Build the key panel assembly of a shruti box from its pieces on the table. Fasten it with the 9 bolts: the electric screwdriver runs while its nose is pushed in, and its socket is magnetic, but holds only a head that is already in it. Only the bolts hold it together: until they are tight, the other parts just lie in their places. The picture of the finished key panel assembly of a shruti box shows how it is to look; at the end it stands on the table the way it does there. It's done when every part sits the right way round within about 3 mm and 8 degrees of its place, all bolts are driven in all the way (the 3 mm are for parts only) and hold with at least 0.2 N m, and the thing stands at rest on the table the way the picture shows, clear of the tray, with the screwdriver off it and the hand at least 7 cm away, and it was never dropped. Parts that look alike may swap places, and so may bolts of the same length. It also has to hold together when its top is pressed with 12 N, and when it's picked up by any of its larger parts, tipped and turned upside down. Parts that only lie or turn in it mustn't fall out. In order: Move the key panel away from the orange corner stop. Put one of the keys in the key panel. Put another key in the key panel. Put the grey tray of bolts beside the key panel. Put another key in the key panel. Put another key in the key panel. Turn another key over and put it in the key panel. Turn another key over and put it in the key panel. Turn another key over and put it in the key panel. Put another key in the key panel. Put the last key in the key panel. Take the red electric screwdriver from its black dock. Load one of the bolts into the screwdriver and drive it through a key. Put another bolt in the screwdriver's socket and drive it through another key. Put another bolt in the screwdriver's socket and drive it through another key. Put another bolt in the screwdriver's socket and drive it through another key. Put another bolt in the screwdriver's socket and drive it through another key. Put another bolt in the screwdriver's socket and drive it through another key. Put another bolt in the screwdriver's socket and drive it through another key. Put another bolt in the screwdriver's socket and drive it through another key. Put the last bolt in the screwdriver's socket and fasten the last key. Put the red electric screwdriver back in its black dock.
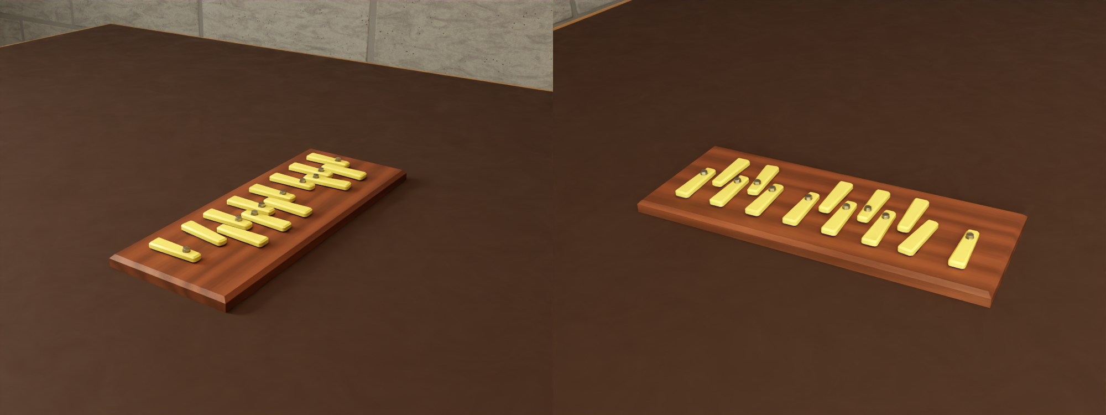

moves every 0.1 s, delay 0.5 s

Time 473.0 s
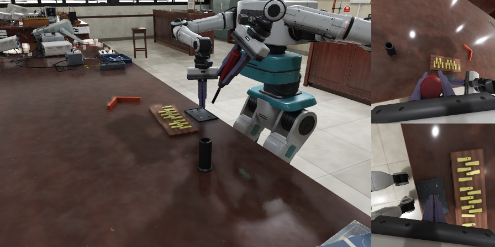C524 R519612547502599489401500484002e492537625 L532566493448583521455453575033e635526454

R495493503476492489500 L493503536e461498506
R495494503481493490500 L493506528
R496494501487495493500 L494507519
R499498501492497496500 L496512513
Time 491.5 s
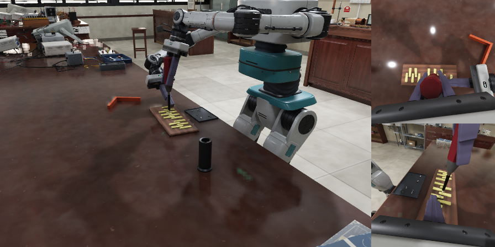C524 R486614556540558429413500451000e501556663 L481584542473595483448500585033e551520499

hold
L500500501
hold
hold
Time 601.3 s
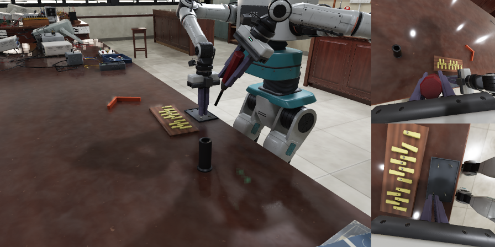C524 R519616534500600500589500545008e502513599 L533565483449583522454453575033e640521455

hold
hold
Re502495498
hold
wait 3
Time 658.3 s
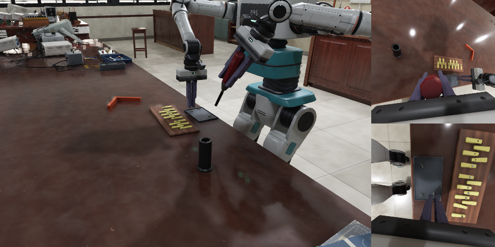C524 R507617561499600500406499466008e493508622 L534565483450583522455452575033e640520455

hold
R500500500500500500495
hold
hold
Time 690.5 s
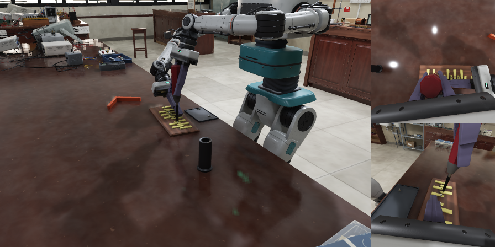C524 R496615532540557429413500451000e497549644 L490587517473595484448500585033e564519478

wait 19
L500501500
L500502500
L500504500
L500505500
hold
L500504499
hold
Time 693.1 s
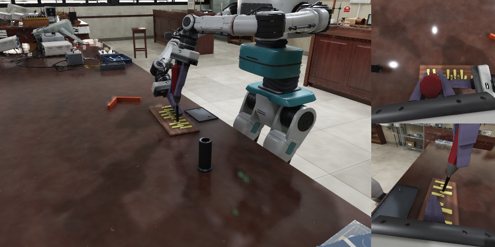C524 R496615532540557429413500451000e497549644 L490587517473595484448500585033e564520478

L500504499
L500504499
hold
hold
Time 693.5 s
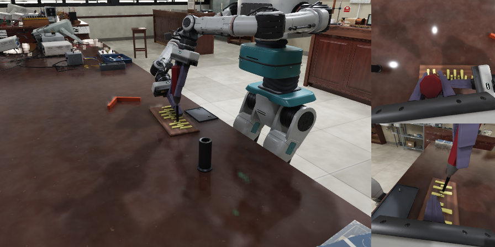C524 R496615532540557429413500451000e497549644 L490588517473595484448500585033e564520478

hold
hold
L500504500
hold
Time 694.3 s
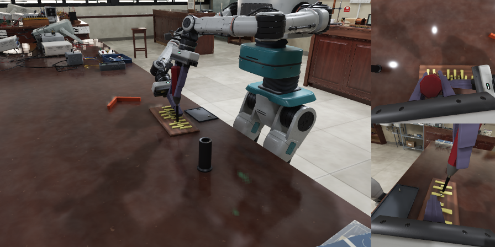C524 R496615532540557429413500451000e497549644 L490588517473595484448499585033e564520478

L500504500
hold
hold
hold
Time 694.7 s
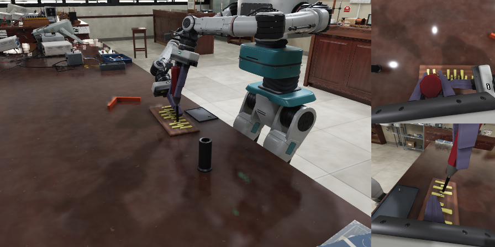C524 R496615532540557429413500451000e497549644 L490588517473595484448500585033e564520478

hold
hold
L500504500
hold
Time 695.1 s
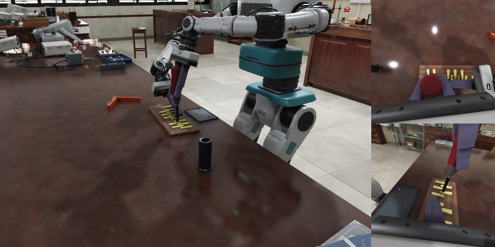C524 R496615532540557429413500451000e497549644 L490589517473595484448500585033e564520478

hold
L500504500
hold
hold
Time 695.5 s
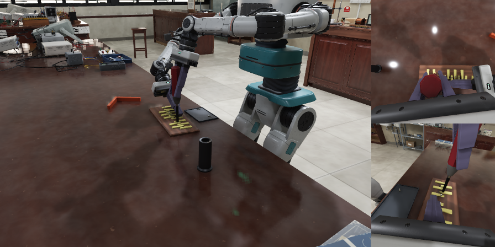C524 R496615532540557429413500451000e497549644 L490589517473595484448500585033e564520478

hold
L500504499
hold
L501504499
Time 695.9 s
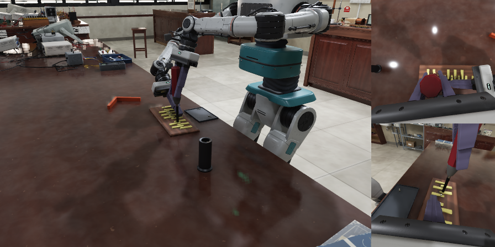C524 R496615532540557429413500451000e497549644 L490589517473595484448500585033e564520478

hold
hold
hold
L500504500
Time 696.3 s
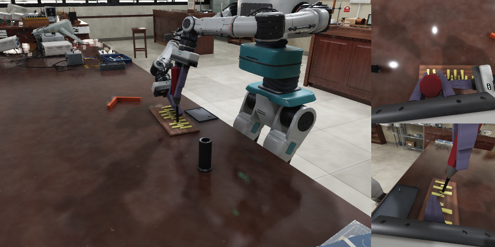C524 R496615532540557429413500451000e497549644 L490589517473595484448500585033e564520478

hold
hold
hold
hold
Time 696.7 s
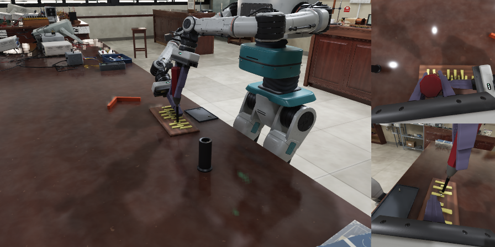C524 R496615532540557429413500451000e497549644 L490589517473595484448499585033e564521478

hold
L500504500
hold
hold
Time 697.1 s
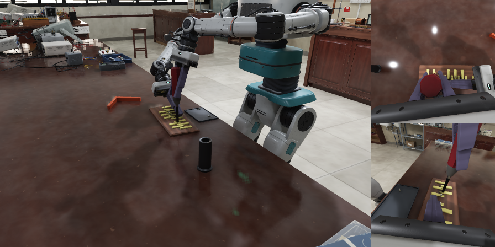C524 R496615532540557429413500451000e497549644 L490589517473595484448500585033e564521478

hold
hold
hold
hold
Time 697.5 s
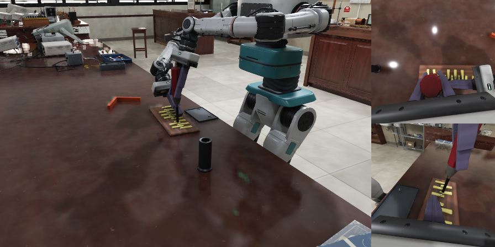C524 R496615532540557429413500451000e497549644 L490589517473595484448500585033e564521478

hold
hold
hold
hold
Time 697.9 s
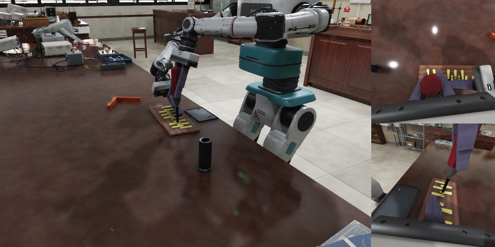C524 R496615532540557429413500451000e497549644 L490589517473595484447500585033e564521478

hold
hold
hold
hold
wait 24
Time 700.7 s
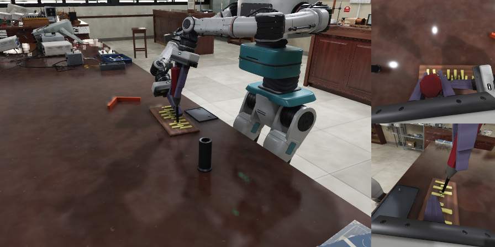C524 R496615532540557429413500451000e497549644 L490589517473595484448500585033e564521478

hold
hold
hold
hold
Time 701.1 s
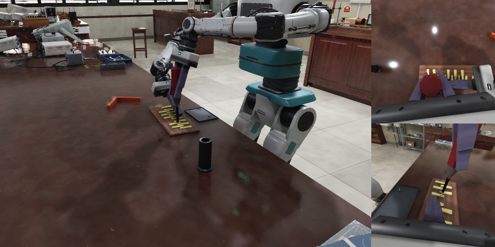C524 R496615532540557429413500451000e497549644 L490589517473595484448500585033e564521478

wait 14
L500500500
L500496500
L500493500
L500489500
L500479500
R500500501 L503473497501500501500
R500494501 L514476489504500502500
R500489502501500501500 L525480479507500504500
R501486503505502503500e492477505 L532485474509500506500
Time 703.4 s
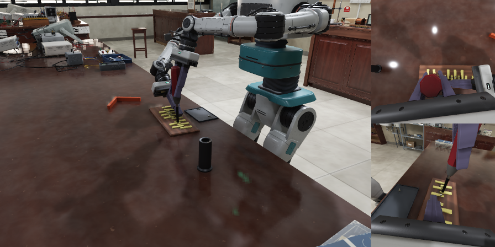C524 R496615532540557429413500451000e497549644 L490589517473595484448500585033e564520478

R504488502511503506514 L535489473509500506500
R508494501519506509507 L536489473509500505500
R512500500524508511508 L535488473509500505500
R513502501527508512500 L535488474510500505500
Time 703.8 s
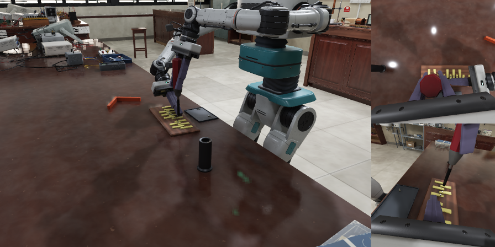C524 R495614532540557429413500451000e496548645 L492579515472595487448497585033e568516475

R513502503528509511509 L534488474510500506500
R513502505528509510500 L533488474509499506500
R513501505526511509500 L532489474509500505500
R512500504520518505500 L528489477508500505500
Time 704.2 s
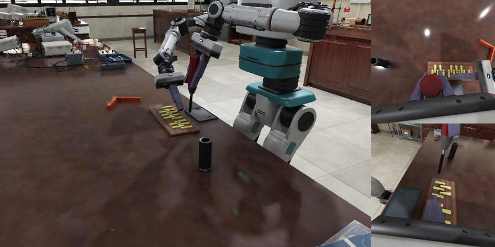C524 R497610533531571437411500455000e492533643 L507574503463593499449480584033e591518459

R512500503512524502500 L523491481506500504500
R511500503506528501500e514483479 L516493487504500503500
R510499502503530500500 L510496493503500501500
R510500501502531499500e506495492
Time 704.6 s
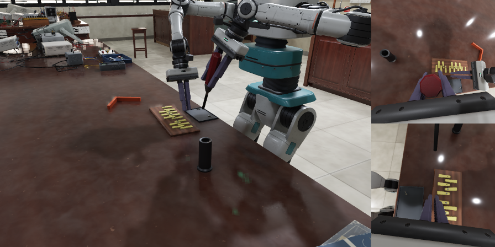C524 R503611534511594469406500467008e493509620 L522569492454588512452464580033e620520453

R510501502501531499500 L501499499
R510501502501530499500
R510500502502530499500
R511501503502531499500e507497490
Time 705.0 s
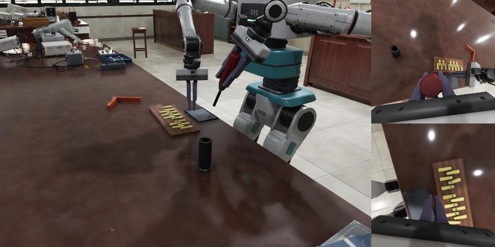C524 R508611536500599488400500499008e501500605 L532565484449583521455453576033e639519455

R510502503501531499500e503503494
R511502502501531499500
R512502502501531499500
R512501502501531498500e501504496
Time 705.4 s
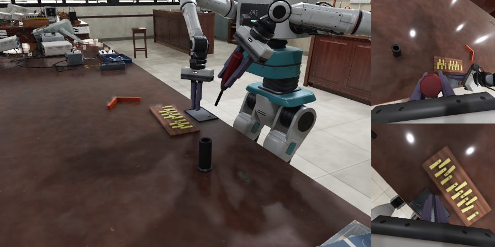C524 R512611536496599491410500544008e504497601 L533565483449583522455452575033e640520455

R512502503501530498500e497507499
R510502503500530498500
R512501503500531498500e503500497
R513501503500531498500e500505500
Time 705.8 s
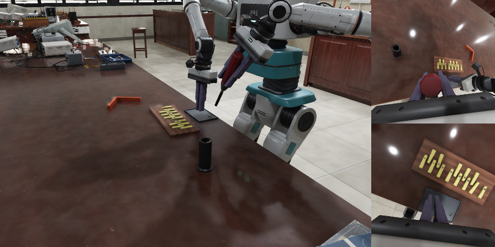C524 R517612537494600496440500580008e507497597 L533565483449583522455452575033e640520455

R512501502500531498500
R511501502500531498500
R511502502500529499500
R509502502500526499500
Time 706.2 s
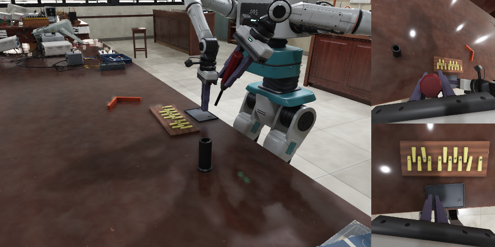C524 R521612538496600499481500598008e507497595 L533565483449583522455452575033e640519455

R507503501499520499500
R504507501499511499500
R502509500
R501506500
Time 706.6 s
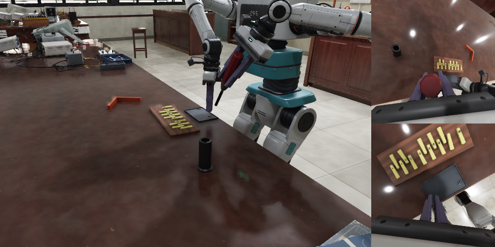C524 R527613539499600500528500596008e508498595 L533565483449583522455452575033e640520455

hold
hold
hold
hold
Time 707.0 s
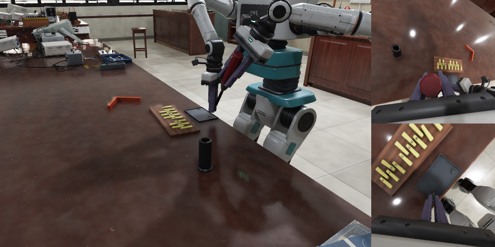C524 R530615540500600500555500584008e510497593 L533565483449583522455452575033e640520455

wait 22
R500500500500500500505
R498502502500499500500
R495505503500498500504
R495509503500498500500
R496510503
R498509502500499500500e496510501
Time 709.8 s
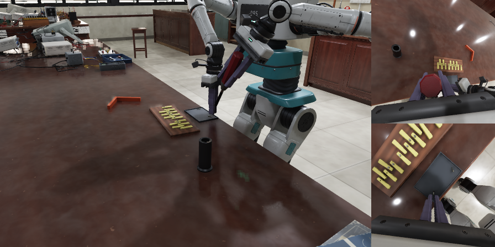C524 R530616540500600500555500584008e510498592 L533565483449583522455452575033e640520455

R499507500
hold
R500501500
R500500500500500500494
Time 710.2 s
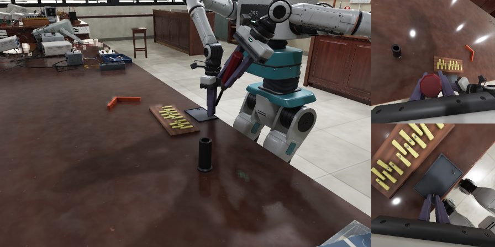C524 R528618540500600500553500585013e509499593 L533565483449583522455452575033e640520455

hold
hold
hold
hold
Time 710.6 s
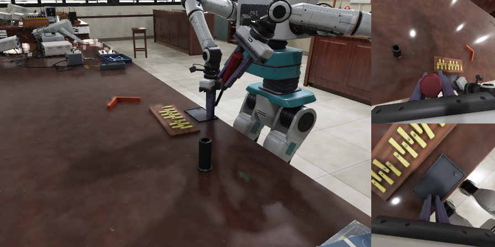C524 R528621541500600500552500585012e508502593 L533565483449583522455452575033e640520455

hold
hold
R498500501500500500497
R497500502500500500505
R496500503
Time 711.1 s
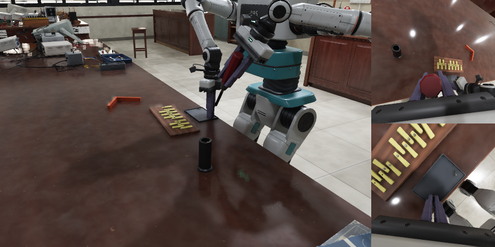C524 R528621541500600500552500585007e508502593 L533565483449583522455452575033e640520455

R497500503500500500515
R498500502500500500506
hold
hold
hold
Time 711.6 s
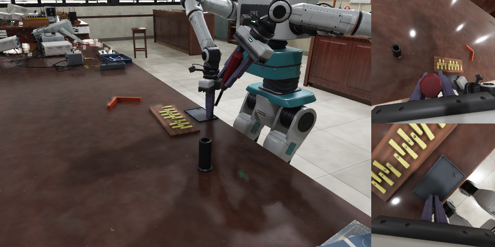C524 R527621541500600500552500585006e508502593 L533565483449583522455452575033e640520455

hold
hold
R500496499
R501492499500500500503
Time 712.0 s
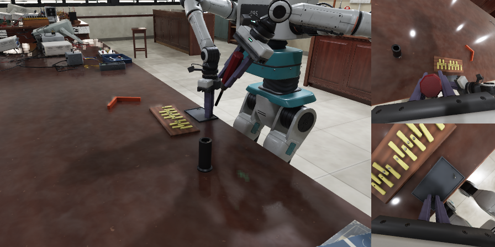C524 R526621542500600500552500585013e507502594 L533565483449583522455452575033e640520455

R502490498
R504492497
R503495498500500500494
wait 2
R500500500500500500504
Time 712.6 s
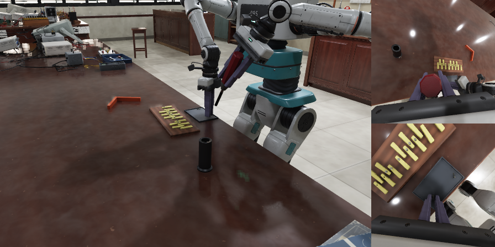C524 R526619542500600500552500585013e507501595 L533565483449583522455452575033e640520455

hold
hold
hold
hold
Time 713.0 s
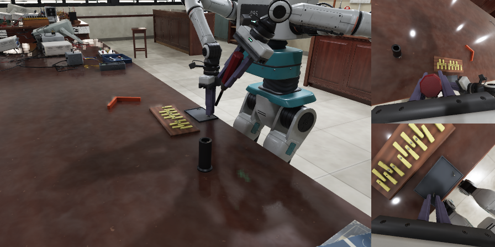C524 R527617541500600500552500585015e508500594 L533565483449583522455452575033e640520455

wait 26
R500502500500498500500
R501506500500496500500
R502509500500496500500
R502509500
R501507500500499500500
hold
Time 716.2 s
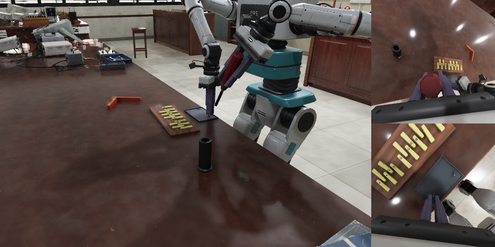C524 R527617541500600500552500585009e508500594 L533565483449583522455452575033e640520455

hold
R500500500500500500491
hold
hold
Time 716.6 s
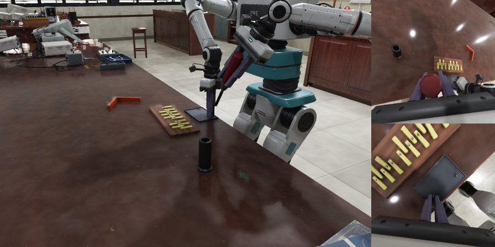C524 R528621541500600500548500588009e508502593 L533565483449583522455452575033e640520455

hold
hold
hold
hold
hold
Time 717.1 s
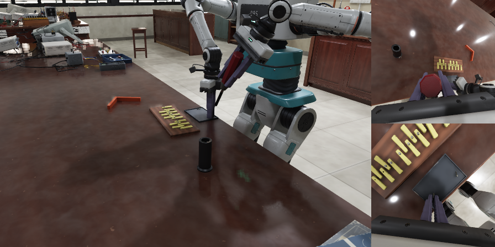C524 R528621541500600500548500588003e508503593 L533565483449583522455452575033e640520455

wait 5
R500499500
R500494501
R499488501500498501500
R498486502500493501500
R497487503501486501500
R496490503501478501500
R496495503501472501500
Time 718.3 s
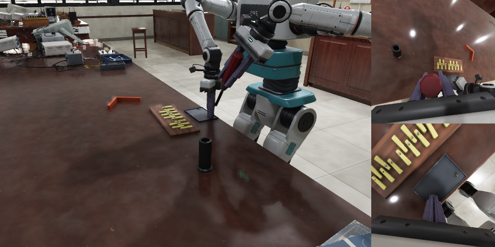C524 R528621541500600500548500588002e508503593 L533565483449583522455452575033e640520455

R496497502500470501500
R496497503500469502500
R496497503500469502500
R495497503499469502500
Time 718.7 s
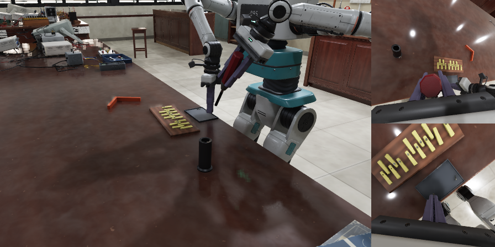C524 R527615541499600500534500594002e507499595 L533565483449583522455452575033e640520455

R495497503499469502500
R495497502499470502500
R496497502499470501500
R496498503499469501500
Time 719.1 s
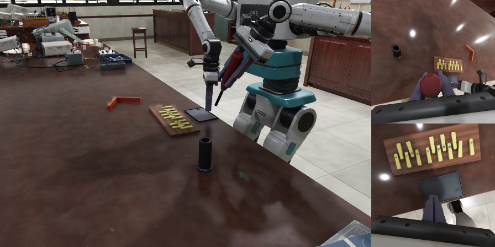C524 R525614543496600500489500599002e506499598 L533565483449583522455452575033e640520455

R496498503499469501500
R496498502499469501500
R496498502498469501500
R496497502498469501500e495499511 L500499502
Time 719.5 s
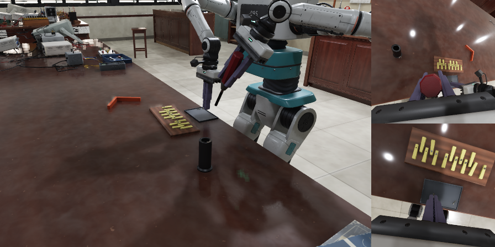C524 R523612544494600496445500584002e504499601 L533565483449583522455452575033e640520455

R497497503498469501500 L499499506
R496498503498469501500 L498500513
R496499503498469500500 L496501524
R497498503498470499500 L493502534e484498497
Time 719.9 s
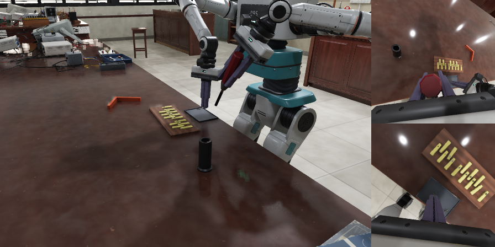C524 R521611545496600492413500550002e501500606 L533565483449583522455452575033e640520455

R497498502494473499500 L491502542
R495498502488477497500 L490502546
R494498503480484494500 L490503547e464501497
R494495503475489491500 L489502546
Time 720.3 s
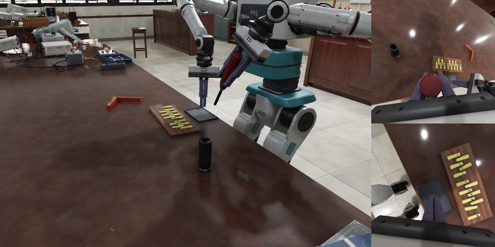C524 R520611546499599488400499505002e498500611 L532566487449583522455452575033e639520455

R496496503473490488500 L489501545
R496496502473491488500e503557571 L490501543e457499504
R495496502475492488500 L492502536
R495497504479493490500 L494504528
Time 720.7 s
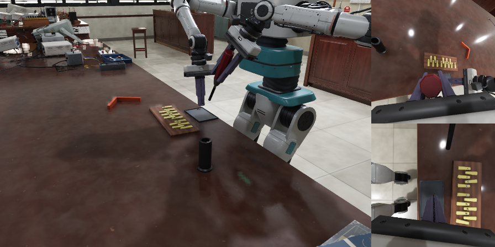C524 R518610547509597476405500467002e494503621 L528567505449583522454452575033e629520453

R497497502485495493500 L496509519
R499498501491496496500 L497512513
L498512508
L499509505
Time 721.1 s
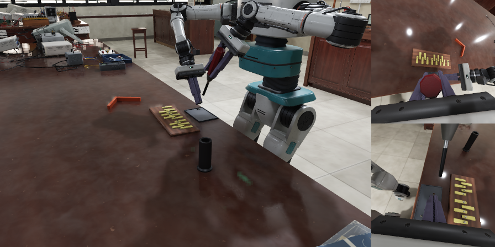C524 R516608548529577444411501455002e491519651 L523568524449583522455452575033e610520454

R500500500500500500500 L499504502
hold
hold
hold
